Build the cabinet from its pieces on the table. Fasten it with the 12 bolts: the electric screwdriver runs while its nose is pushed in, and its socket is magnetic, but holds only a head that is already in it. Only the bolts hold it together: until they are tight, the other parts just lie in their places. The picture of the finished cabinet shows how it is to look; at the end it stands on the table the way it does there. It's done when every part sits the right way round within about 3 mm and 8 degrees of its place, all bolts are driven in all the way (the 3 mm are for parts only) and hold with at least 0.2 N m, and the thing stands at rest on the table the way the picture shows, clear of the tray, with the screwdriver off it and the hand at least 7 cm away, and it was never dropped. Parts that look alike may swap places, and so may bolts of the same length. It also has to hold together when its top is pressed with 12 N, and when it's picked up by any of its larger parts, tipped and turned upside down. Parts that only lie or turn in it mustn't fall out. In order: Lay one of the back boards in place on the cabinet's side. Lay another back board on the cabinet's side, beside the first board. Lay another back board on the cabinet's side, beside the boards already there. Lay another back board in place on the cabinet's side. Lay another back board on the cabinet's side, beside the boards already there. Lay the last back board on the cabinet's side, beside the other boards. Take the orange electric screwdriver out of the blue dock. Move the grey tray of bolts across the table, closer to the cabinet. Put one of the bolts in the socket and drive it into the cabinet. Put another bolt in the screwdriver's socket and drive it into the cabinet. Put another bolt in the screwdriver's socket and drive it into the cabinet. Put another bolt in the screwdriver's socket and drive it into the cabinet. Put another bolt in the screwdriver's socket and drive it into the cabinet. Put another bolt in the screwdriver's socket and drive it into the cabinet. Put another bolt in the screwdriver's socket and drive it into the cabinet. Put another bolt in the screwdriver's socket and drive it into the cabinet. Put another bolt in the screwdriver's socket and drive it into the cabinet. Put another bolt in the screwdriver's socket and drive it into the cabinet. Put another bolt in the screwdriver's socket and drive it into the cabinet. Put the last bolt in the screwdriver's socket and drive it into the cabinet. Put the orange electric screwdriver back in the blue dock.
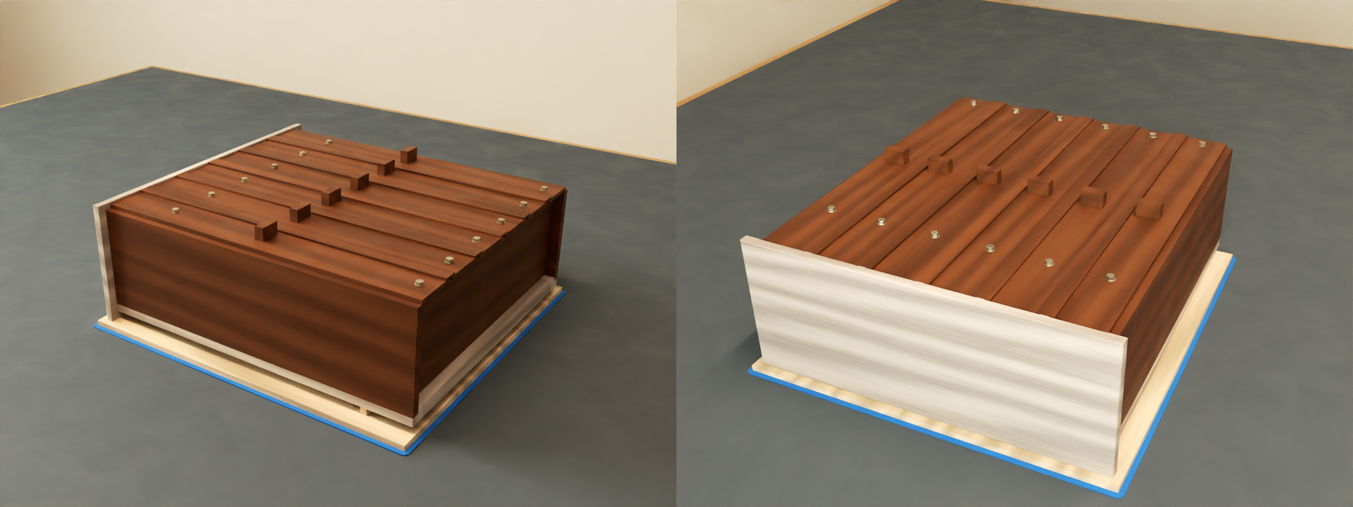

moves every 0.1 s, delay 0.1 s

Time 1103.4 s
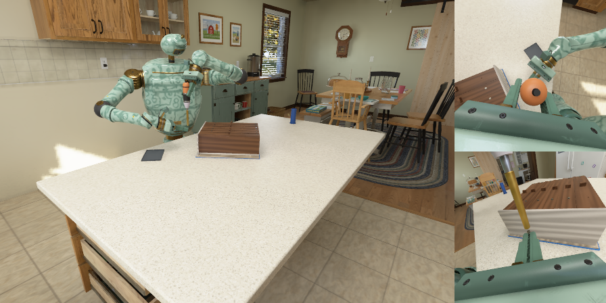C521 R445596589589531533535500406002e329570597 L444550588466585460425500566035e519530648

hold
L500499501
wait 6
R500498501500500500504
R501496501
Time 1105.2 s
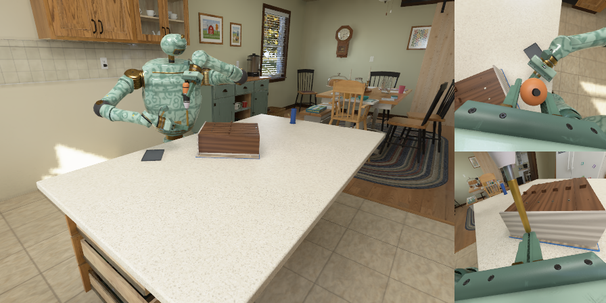C521 R445594589589531533535500406002e329569597 L444550588465585460425500566035e519530648

R498498500500500499500
R500499499501500497500
R501499499502500494500
R502498501503500491500 L500499501500500499500
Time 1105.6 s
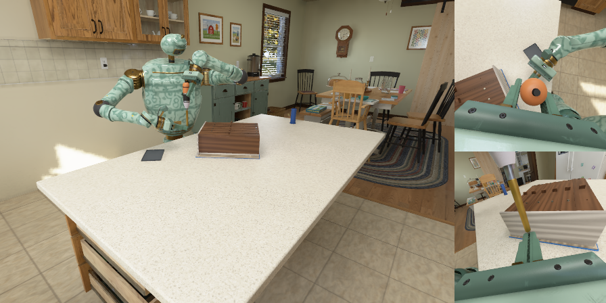C521 R444594589590528534535500406002e329571598 L444550588465585460425500566035e519530648

R502499503504500491500 L499499501
R502499503503500492500
R502497502502500495500
R502493501501500498500
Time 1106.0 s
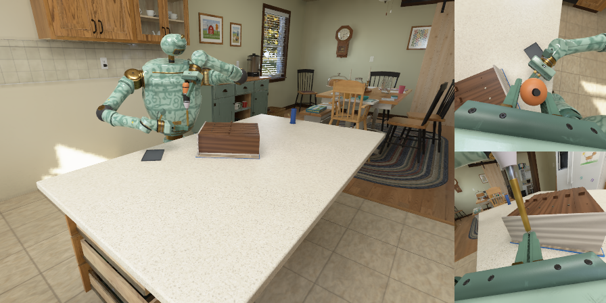C521 R445594589593515535535500406002e330577602 L444550588466585460425501566035e519529647

R502491501 L500499501
R501492501
R501494501
hold
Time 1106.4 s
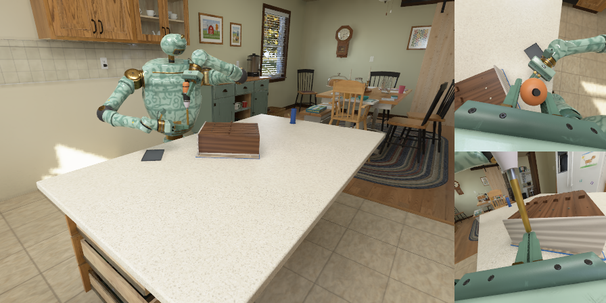C521 R446592589593515535535500406002e330577601 L444549588466585460425501566035e519529648

hold
hold
R500498501
R499500501
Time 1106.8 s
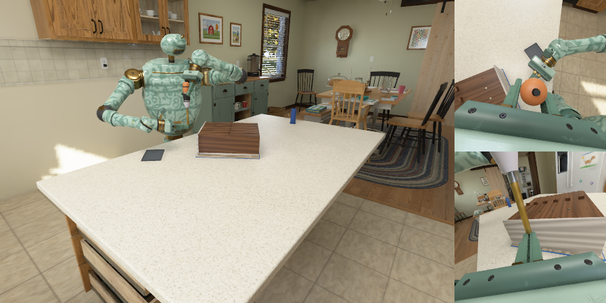C521 R446592589593515534535500406002e330576601 L444549588466585460425501566035e519529648

R498502501
R498502500
hold
hold
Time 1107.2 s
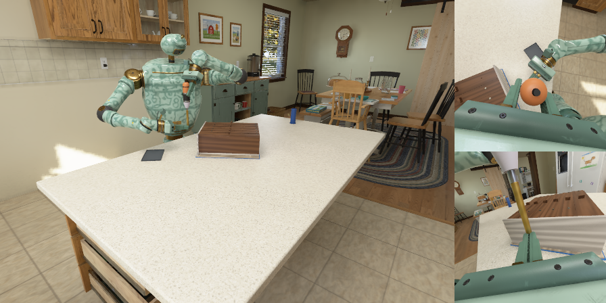C521 R445593589593514535535500406001e330577602 L444550588466585460425501566035e519530648

hold
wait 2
R499500501
R500501501
R500502501
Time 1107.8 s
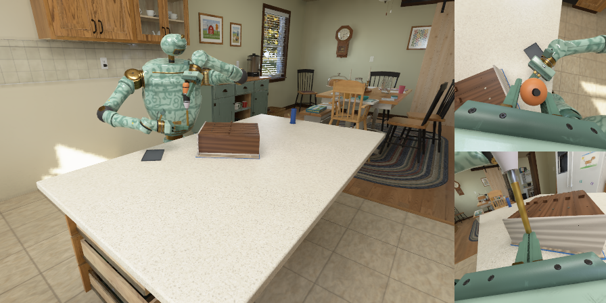C521 R445593589593514535535500406001e330577602 L444550588466585460425500566035e519530648

hold
hold
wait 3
R499501501500500500515
R499501501500500500513
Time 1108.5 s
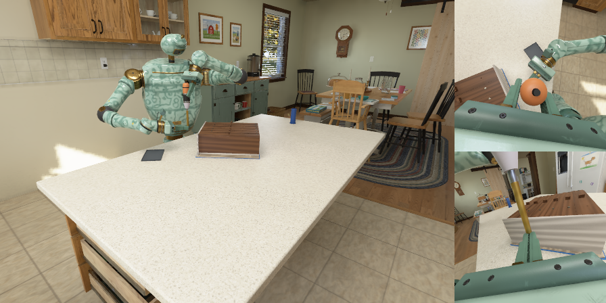C521 R446593589593513535535500406001e330578602 L444550588466585460425500566035e519530648

R500500500
hold
hold
R498499501 L501495500499498500500
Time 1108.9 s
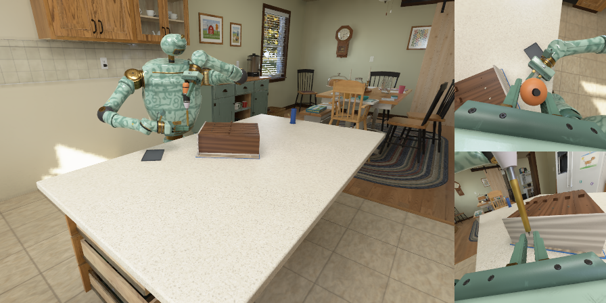C521 R445594589593514535535500406014e330578602 L444550588466585460425501566035e519530648

R496500500 L503490498499495500500
R491500497500500500505e493495499 L509486492499489499500
R484499494500500500508 L516484484498483497500
R477496491 L524486475497478496500
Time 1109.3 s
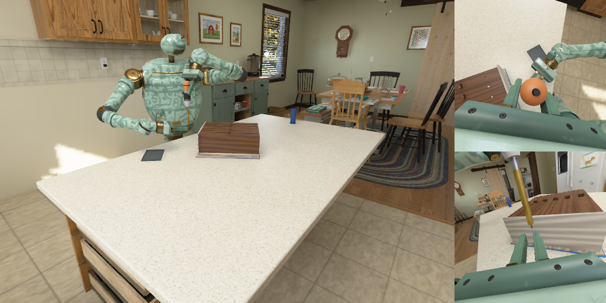C521 R443594588593514535535500406023e327576602 L447546585472585456417502556035e518524648

R470494489500500500506 L531490468497474496500
R469493488 L535494464497473496500
R471493490 L536496462498474496500
R478494493 L533499464498476496500
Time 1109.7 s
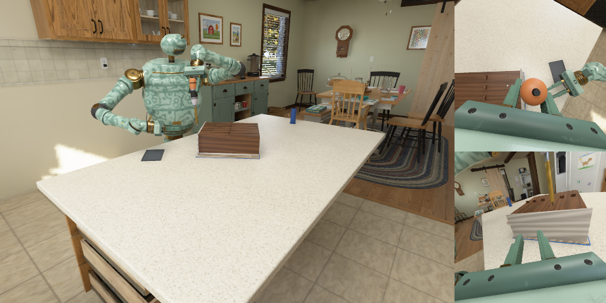C521 R430592583593514534535500406028e318573604 L460543570496584446403509522035e513518645

R486496495 L529502468498479496500
R493498498 L521506477499485497500
R498498500500499500505 L514508486499490498500
L507508494499495499500
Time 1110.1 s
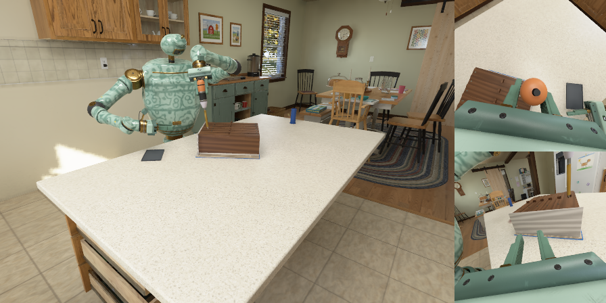C521 R425591582593514535535501406028e316572605 L471545557515583447401514494035e508517641

R500499501499500500497 L502506499
hold
hold
hold
